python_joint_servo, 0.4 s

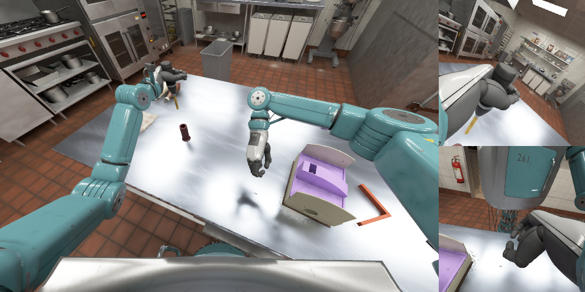R joints 83 23 -89 79 119 -105 -72, 367 -143 185, -31 -40 -86, -79 61 0, 2, tips 18 34 106, 18 60 108, 6 44 74. L joints 43 13 -13 90 27 -43 74, 696 144 334, 53 -81 -25, -84 -54 -4, 0, tips 15 -43 122, 21 -47 125, 5 -42 122. Torso joints 319. Base. Head 1 52. Camera 139 1 608, 62 1 -79, 1 -100 0
right.servo_j([1.441, 0.407, -1.561, 1.378, 2.078, -1.838, -1.265])
right.gripper.move(0.002)
right.move_thumb(0.018, 0.034, 0.106)
right.move_index(0.018, 0.060, 0.108)
right.move_middle(0.006, 0.044, 0.074)
left.servo_j([0.751, 0.229, -0.226, 1.571, 0.478, -0.743, 1.296])
left.gripper.move(0.000)
left.move_thumb(0.015, -0.043, 0.122)
left.move_index(0.021, -0.047, 0.125)
left.move_middle(0.005, -0.042, 0.122)
torso.move(0.319)
base.move(0.000, 0.000, 0.000)
head.move(0.011, 0.908)

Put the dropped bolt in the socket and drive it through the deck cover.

right.servo_j([1.306, 0.298, -1.636, 1.156, 1.955, -1.742, -1.436])
right.move_thumb(0.018, 0.035, 0.107)
right.move_index(0.018, 0.059, 0.108)
right.move_middle(0.006, 0.044, 0.073)
left.servo_j([0.756, 0.230, -0.225, 1.577, 0.475, -0.756, 1.299])
left.move_thumb(0.023, -0.075, 0.104)
left.move_index(0.017, -0.017, 0.105)
left.move_middle(0.005, -0.033, 0.117)
torso.move(0.318)
head.move(0.013, 0.907)
